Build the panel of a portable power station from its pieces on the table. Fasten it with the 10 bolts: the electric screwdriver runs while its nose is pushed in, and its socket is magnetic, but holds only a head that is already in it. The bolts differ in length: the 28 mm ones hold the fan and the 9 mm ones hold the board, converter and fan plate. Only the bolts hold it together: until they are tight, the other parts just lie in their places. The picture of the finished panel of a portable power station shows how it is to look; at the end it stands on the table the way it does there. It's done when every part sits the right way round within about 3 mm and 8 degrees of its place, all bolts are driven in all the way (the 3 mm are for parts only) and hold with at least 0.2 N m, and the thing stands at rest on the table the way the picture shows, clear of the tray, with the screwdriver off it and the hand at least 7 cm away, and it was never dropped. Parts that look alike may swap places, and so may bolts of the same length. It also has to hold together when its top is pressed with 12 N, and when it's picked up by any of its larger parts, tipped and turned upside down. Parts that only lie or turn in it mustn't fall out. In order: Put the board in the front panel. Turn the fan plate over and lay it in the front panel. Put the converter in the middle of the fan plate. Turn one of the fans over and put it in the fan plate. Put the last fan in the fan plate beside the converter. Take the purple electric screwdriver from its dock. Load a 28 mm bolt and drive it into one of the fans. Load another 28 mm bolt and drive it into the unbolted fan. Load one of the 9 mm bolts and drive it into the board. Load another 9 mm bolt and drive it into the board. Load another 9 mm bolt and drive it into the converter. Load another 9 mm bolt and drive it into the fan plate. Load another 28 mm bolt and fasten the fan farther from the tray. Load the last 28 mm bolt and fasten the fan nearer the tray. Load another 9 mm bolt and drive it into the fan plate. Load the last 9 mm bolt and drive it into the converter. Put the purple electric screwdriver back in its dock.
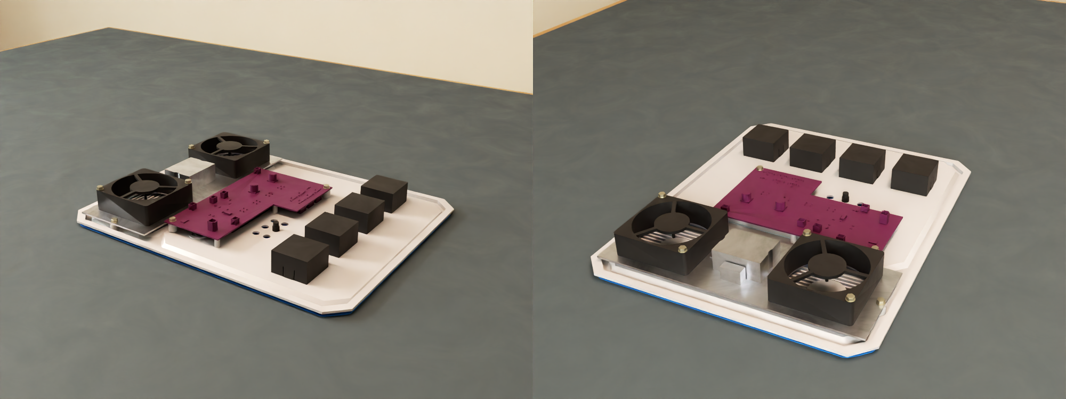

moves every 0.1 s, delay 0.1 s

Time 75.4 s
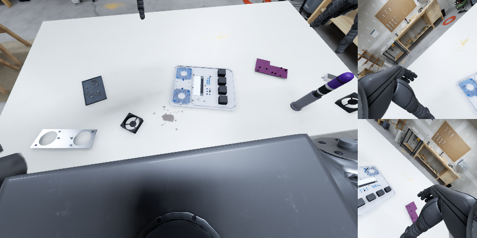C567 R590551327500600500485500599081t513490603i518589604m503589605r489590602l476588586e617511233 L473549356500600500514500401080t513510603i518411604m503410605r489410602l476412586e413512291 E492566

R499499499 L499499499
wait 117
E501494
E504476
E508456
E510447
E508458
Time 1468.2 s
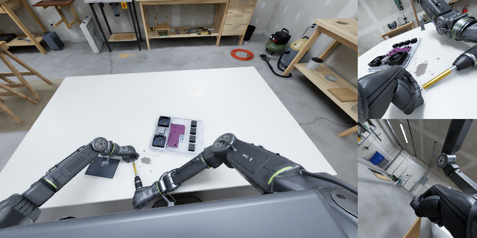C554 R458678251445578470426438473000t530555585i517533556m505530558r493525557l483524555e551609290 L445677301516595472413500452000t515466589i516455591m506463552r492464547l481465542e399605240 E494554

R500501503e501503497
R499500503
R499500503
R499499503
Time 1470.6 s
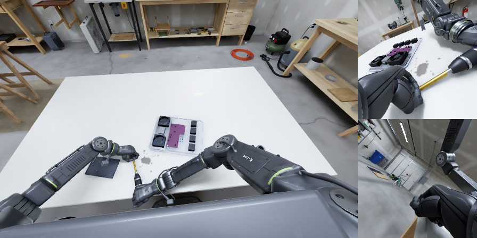C554 R456678254445579472426438473000t529555586i517533556m505530558r493524557l483524555e550610289 L444677302516595472413500451000t514465589i516454591m506463552r492464547l481465542e399605240 E494554

R503498497m499508485
R502499497r498510487
hold
Rt499502498
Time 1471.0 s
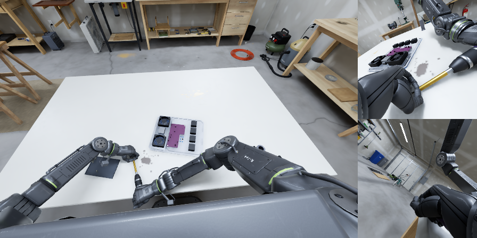C554 R457678253445578471426438473000t529555586i517533556m504530558r493524557l483524555e552611288 L444677302516595472413500451000t514465589i516454591m506463552r492464547l481465542e399605240 E494554

R501499499
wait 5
Rr499510487
hold
hold
R501499499t500501500 Lt501498500i501503499
R501499498 Lt500499500i500501500
R502498497 Lt500501500i500499500
R502498496l499511483 Lt500502500i500498500
R502498495 Lt500503500i500497500
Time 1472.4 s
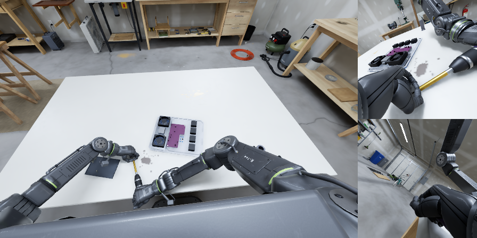C554 R457678253445578471426438473000t530555586i517533556m504530558r492525557l483524555e552611288 L445677302516595472413500452000t514465589i516454591m506463552r492464547l481465542e399605240 E494554

R503497495
R503496494 Li499498500
R504495494 Lt500501500
R503495495
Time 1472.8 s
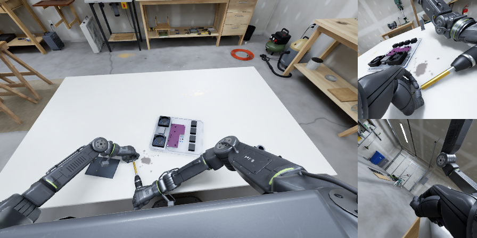C554 R458678252445578470426438473000t530555586i517533556m504530558r493525557l483524555e553611288 L445677301516595472413500452000t514468589i516452591m506463552r492464547l481465542e399605240 E494554

Rt499502499
hold
Rl498511484
R501499499
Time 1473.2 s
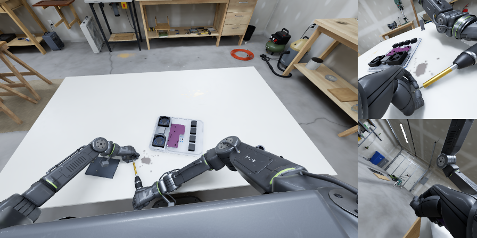C554 R458677250445578470426438473000t529555586i517533556m504530558r493525557l483524555e554611288 L445677301516595472413500452000t514469589i515451591m506463552r492464547l481465542e399605240 E494554

hold
Rt499502498r499510487
Rm500508485 Li500500501
hold
hold
hold
hold
Rt499501500
hold
hold
hold
Li499500500
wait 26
Li500499499
hold
hold
hold
Li500501501
hold
hold
hold
hold
hold
Rl499511483
hold
hold
hold
Rt500501499
hold
Rl498510483
Rr499510486
hold
hold
Rt499501500
hold
hold
hold
hold
hold
Rl499511484
hold
hold
R502498498r498510487 Lt500501500i500498500
R504495492
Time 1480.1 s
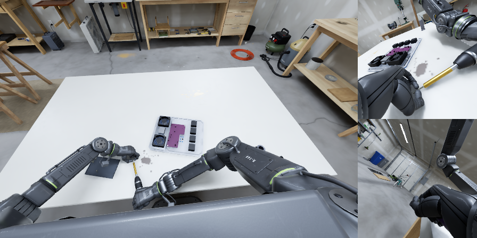C554 R458677250445578470426438473000t530555586i517533556m505530558r493524557l483524555e554611288 L445677301516595472413500451000t514469589i515452591m506463552r492464547l481465542e399605240 E494554

R508489486500500500500 L501499499t500499500i500499500
R512477482498503501500t499502499 L501496499t500499500
R515466483495506503500 L501494500t500500501
R514454488491510506500 L501490500m500501502r500500501l500500501
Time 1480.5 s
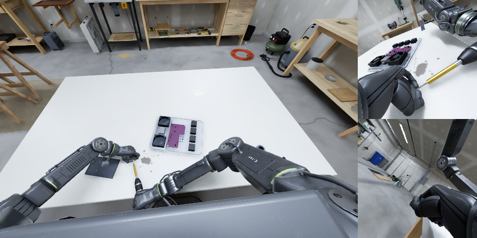C554 R460674247445578470426438474000t530555586i517533556m505530558r492524557l483524555e557612287 L445677301516595472413500452000t514469589i515451591m506463552r492464547l481465542e399605240 E494554

R512449494489512507500l498511484 L501489501t500502501m500501506r500503503l501502504
R508459499491510506500e533505486 Li500499501m500502506r500502505l500501503
Re515499497 Lm500501506r500501503l501502505
R502489500e500494509 L501497500t500501500m500500505r500500502
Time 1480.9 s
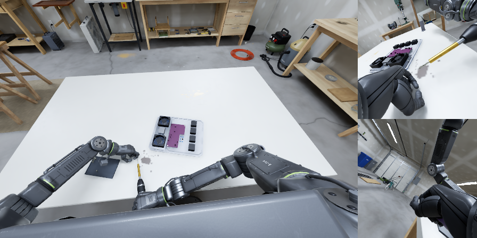C554 R463660245438572469427432489000t530555586i517533556m505530558r492524557l483524555e571615282 L444674302516595472413500451000t514470590i515450591m506464557r492466550l482466545e397604240 E494554

R501496499499501501500e491490516 Lt500501500r500500502l500501503
Re486487521
R501498500500501500500r499510487e484485522 Lt500501501r500500502l500500501
R498489503497505502500 L501495501r500500502l501500501
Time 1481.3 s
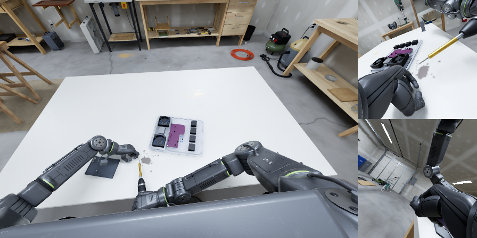C554 R463658245436570468428431493000t530555586i517533556m505530558r492524557l483524555e570612285 L444673302516595472413500452001t514471590i515450592m506464562r492466553l482467549e397603240 E494554

R494478507492510504500 L500491503t500501500
R489470511488514507500 L500487507r500500502l500500501
R485468513486516508500 L500486509
R483470517485517509500 L500485512
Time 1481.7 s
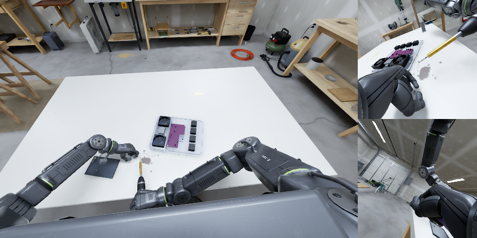C554 R461653246431566469430428503000t530555586i517533556m505530558r493524557l483524555e570611287 L444672303516595472413500451002t514472590i515450592m506464562r492466555l482468550e397603240 E494554

R482471519485517509500 L500484514
R483471522485517509500 L501483516501499500500
R484471524485517509500 L503483517503498501500
R485471526485518509500e497511483 L506484518505496501500
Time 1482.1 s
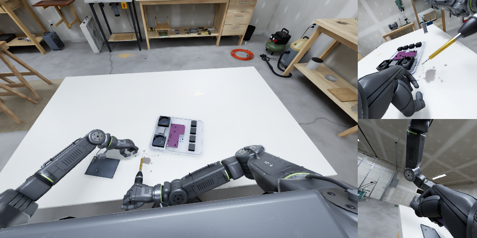C554 R455643252421554471439425527000t530555586i517533556m505530558r493524557l483524555e571615281 L444667307516595472413500451002t514472590i515450592m506464562r492466555l482468550e397602243 E494554

R486471528485518509500 L508484517506495501500
R487471530485518509500 L509486515506494501500
R488472532484518509500 L509488514507494501500
R490473534484518509500t498502499 L510489513507494501500
